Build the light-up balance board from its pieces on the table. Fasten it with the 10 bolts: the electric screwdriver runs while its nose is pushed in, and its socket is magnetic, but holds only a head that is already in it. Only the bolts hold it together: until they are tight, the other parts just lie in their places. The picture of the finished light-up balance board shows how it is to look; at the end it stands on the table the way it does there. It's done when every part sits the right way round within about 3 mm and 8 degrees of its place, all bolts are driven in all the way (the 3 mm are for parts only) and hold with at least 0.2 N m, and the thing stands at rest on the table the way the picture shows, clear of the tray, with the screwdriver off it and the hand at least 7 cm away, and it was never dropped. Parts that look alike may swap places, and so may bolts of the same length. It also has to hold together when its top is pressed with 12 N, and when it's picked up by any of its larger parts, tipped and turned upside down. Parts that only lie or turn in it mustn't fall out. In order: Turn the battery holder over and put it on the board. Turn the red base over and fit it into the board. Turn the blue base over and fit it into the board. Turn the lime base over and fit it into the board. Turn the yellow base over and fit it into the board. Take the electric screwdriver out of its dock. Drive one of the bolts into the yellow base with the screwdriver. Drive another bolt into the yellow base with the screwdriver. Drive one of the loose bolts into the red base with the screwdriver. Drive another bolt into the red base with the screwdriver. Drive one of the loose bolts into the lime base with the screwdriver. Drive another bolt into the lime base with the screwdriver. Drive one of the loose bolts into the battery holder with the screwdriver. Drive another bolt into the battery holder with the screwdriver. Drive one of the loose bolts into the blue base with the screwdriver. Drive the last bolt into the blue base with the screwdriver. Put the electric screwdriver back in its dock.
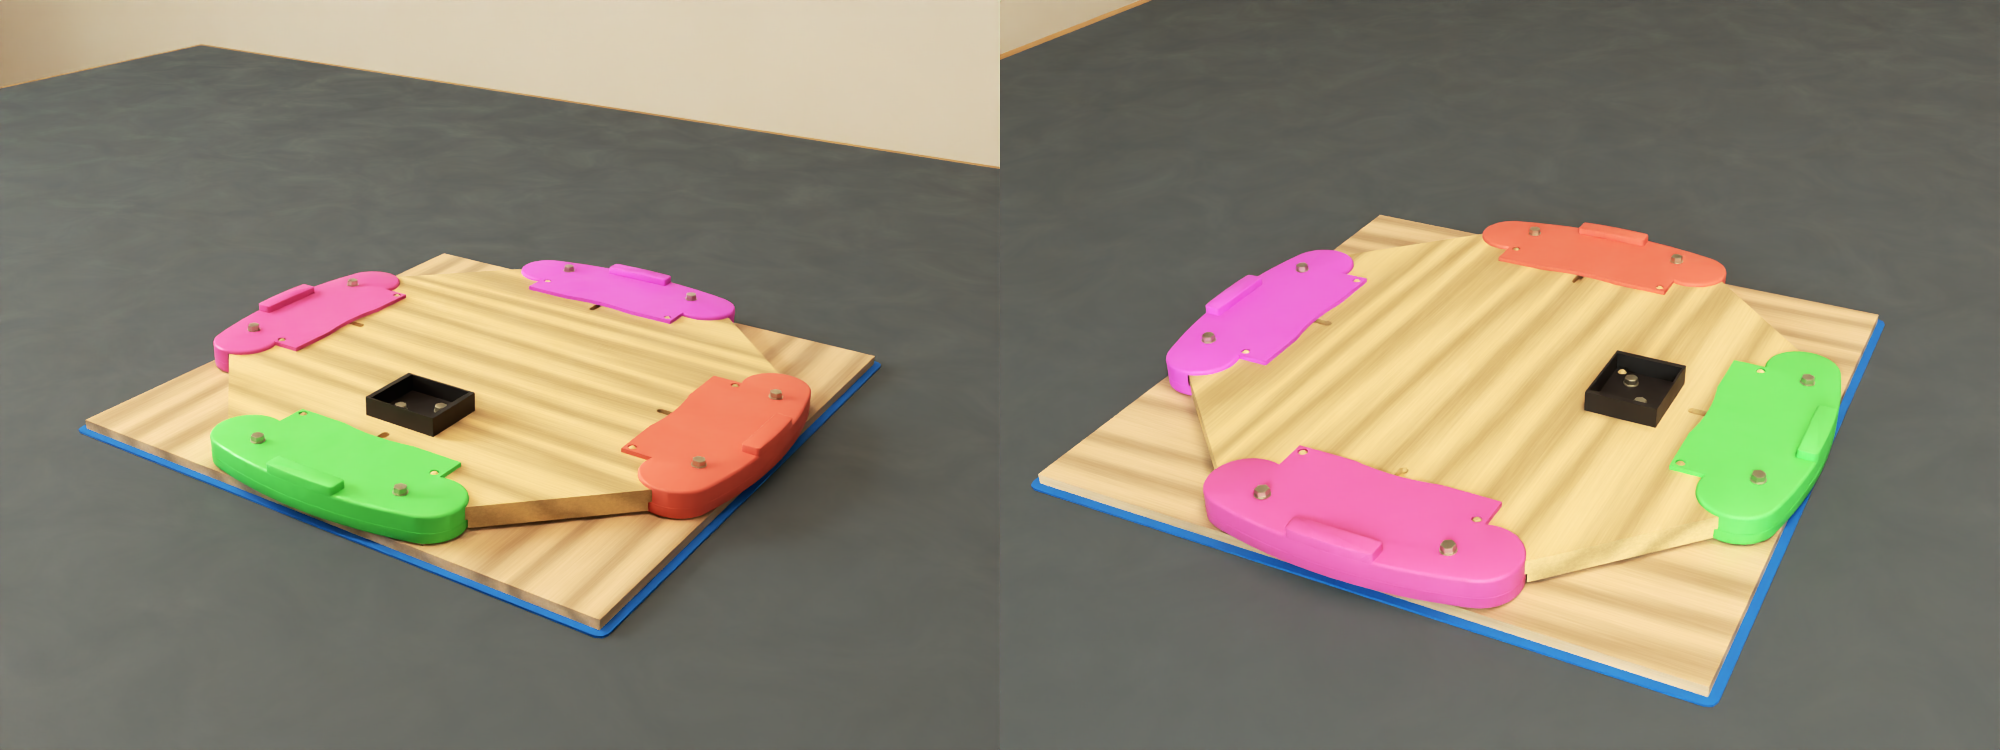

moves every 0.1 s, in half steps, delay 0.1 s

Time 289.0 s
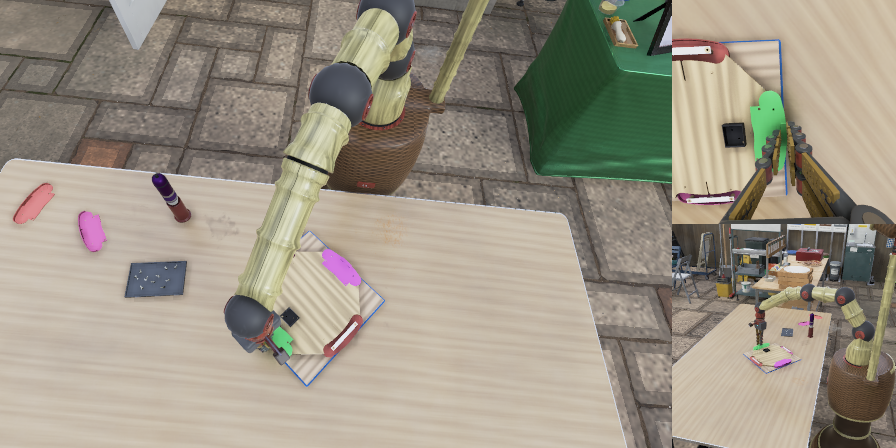C563 R473727283500600499430499429009e512610370

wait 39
R501498504
R503500503
R503502503
R504502501
R502504501
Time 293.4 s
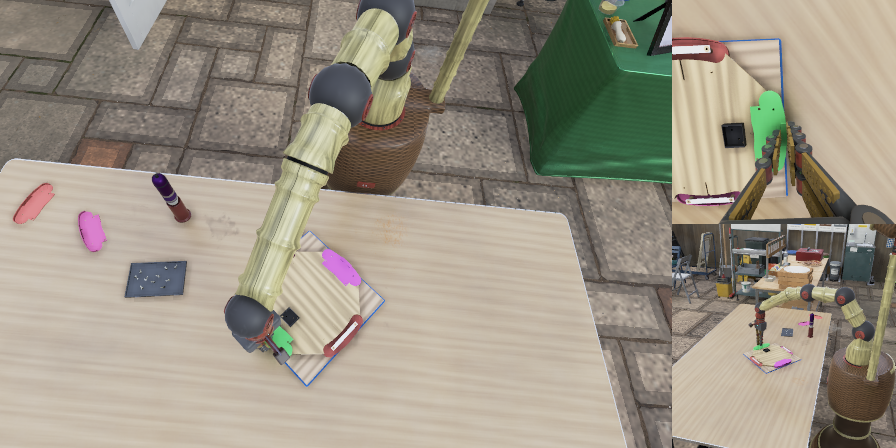C563 R473727283500600499430499429009e511611370

R500502502
R501500504
R502498501
R502498501
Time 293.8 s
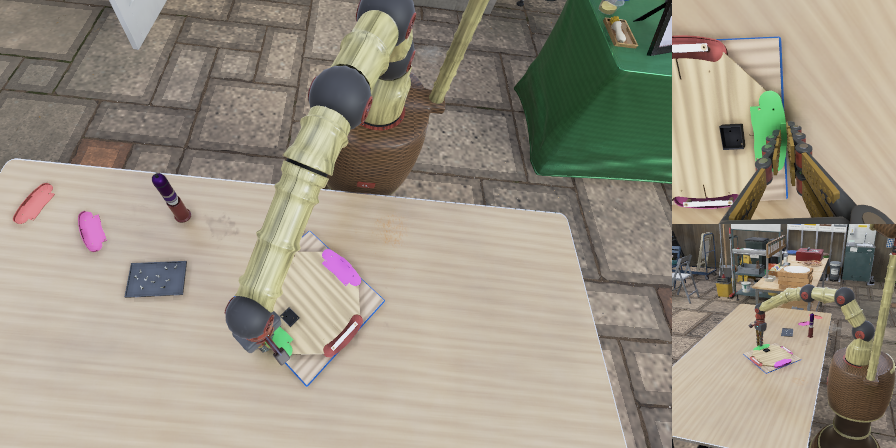C563 R473729283500600499430499429009e511611370

R502500501
hold
R501500504
hold
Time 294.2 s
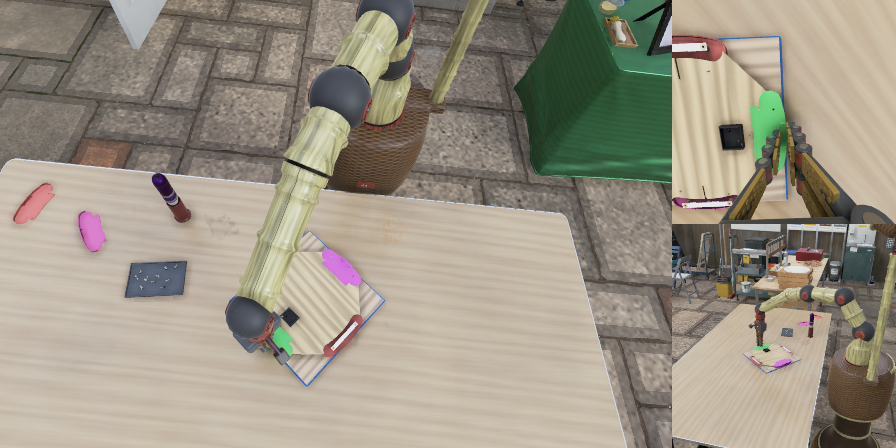C563 R473729283500600499430499429009e511612370

hold
R502498501
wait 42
R502498501500500500506
hold
hold
hold
hold
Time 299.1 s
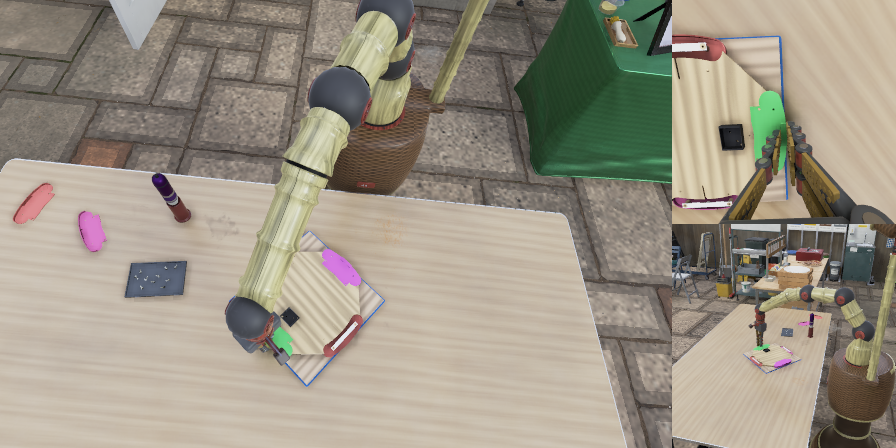C563 R473729283500600499430499429009e511612370

hold
hold
hold
hold
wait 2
